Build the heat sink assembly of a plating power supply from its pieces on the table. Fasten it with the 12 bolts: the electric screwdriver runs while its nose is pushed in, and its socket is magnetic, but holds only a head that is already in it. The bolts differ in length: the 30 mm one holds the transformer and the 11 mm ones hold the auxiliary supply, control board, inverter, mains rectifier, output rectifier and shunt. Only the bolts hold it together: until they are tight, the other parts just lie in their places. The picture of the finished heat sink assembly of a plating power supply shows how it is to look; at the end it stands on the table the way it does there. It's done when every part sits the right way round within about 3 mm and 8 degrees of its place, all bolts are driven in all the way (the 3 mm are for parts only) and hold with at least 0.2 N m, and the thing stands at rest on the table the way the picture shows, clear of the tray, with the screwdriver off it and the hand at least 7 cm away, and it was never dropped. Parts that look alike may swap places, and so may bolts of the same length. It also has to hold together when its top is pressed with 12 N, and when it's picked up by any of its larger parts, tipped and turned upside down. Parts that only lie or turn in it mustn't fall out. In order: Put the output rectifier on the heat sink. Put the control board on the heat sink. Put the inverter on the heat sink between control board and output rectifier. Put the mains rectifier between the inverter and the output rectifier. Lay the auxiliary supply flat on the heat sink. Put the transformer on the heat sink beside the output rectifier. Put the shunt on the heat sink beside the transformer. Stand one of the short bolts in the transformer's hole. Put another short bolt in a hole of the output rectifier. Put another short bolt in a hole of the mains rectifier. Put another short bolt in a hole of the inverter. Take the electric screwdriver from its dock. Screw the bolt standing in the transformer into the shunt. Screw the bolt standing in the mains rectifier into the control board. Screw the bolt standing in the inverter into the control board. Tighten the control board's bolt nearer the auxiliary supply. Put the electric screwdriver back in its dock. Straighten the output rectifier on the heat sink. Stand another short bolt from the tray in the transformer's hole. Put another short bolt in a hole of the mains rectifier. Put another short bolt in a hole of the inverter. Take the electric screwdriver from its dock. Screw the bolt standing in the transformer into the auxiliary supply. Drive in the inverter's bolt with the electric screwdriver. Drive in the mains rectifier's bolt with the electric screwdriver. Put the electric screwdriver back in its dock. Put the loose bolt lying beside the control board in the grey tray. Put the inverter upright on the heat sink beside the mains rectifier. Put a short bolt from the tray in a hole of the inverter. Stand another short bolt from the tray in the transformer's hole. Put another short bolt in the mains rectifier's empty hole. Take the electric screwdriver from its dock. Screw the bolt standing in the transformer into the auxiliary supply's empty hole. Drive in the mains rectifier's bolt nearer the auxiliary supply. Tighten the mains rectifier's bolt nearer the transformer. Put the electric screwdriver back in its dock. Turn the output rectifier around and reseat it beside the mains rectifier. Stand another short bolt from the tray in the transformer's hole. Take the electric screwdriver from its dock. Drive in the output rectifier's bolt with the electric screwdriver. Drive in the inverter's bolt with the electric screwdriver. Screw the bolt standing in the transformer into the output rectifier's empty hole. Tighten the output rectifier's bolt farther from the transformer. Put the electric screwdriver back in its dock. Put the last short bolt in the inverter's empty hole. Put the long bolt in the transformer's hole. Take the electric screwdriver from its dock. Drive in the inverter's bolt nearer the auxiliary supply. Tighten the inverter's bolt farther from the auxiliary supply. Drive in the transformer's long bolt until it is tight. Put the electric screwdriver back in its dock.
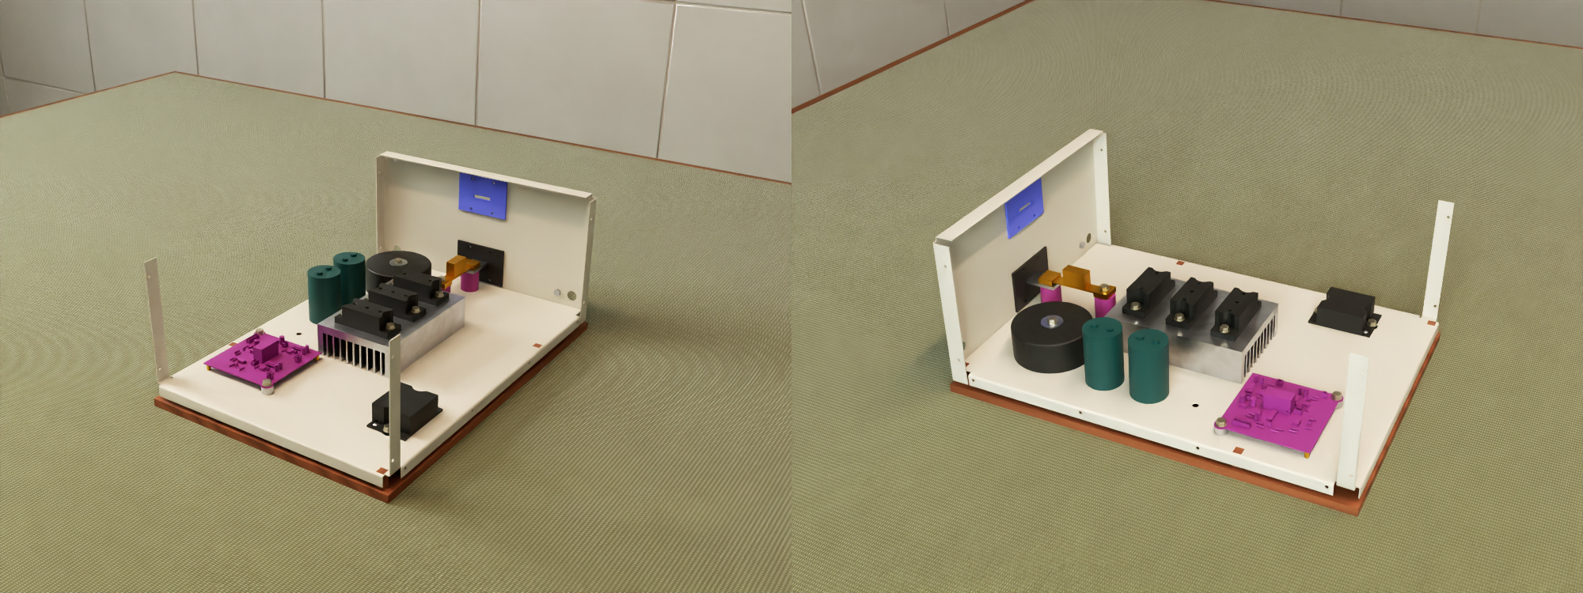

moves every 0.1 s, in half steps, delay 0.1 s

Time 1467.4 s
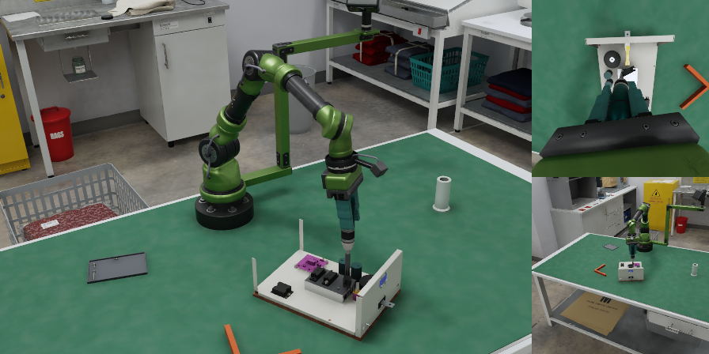C527 R541675535513599493456500410030e494605605

hold
hold
hold
hold
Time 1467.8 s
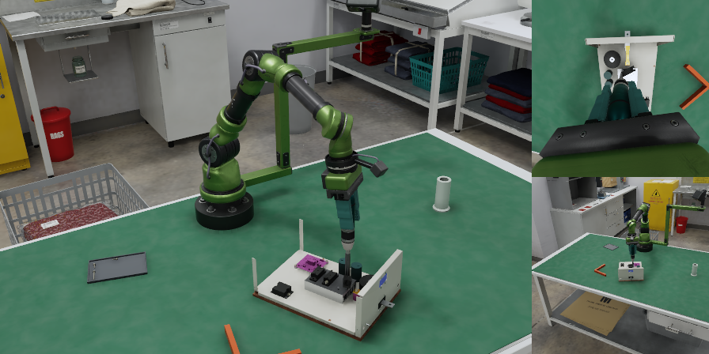C527 R541675535513599493456500410030e494605605

hold
hold
hold
hold
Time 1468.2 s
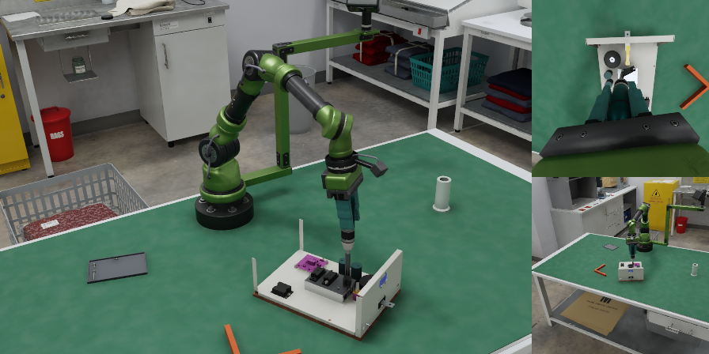C527 R541675535513599493456500410030e494605605

hold
hold
hold
hold
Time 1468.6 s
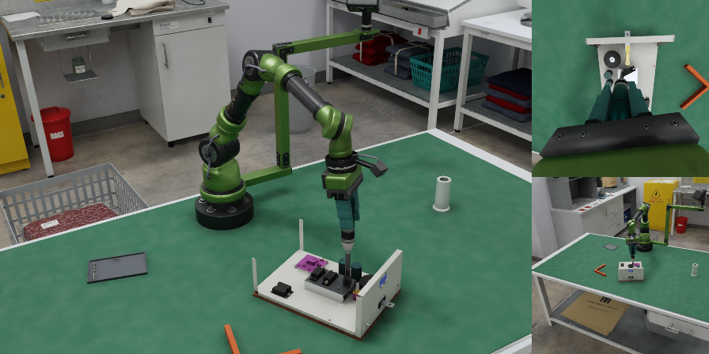C527 R541675535513599493456500410030e494605605

hold
hold
hold
hold
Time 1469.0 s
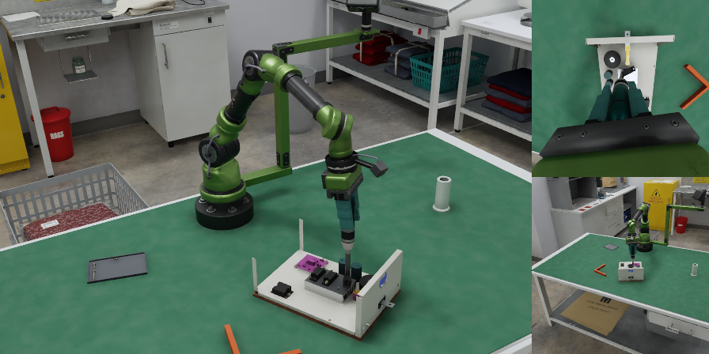C527 R541675535513599493456500410030e494605605

hold
hold
hold
hold
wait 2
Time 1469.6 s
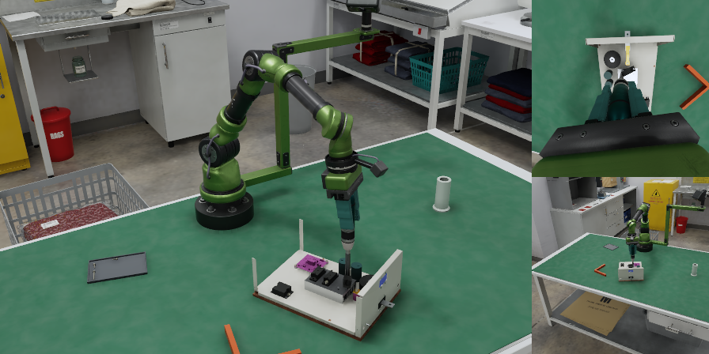C527 R541675535513599493456500410030e494605605

hold
hold
R503502503
R503500503
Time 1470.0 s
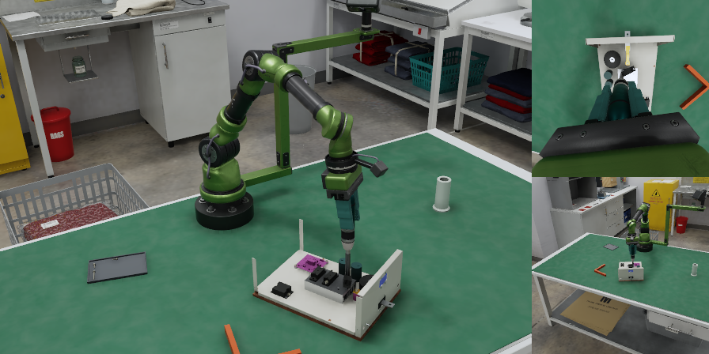C527 R541675535513599493456500410030e494605605

hold
R503498503
R503496503
R501494502
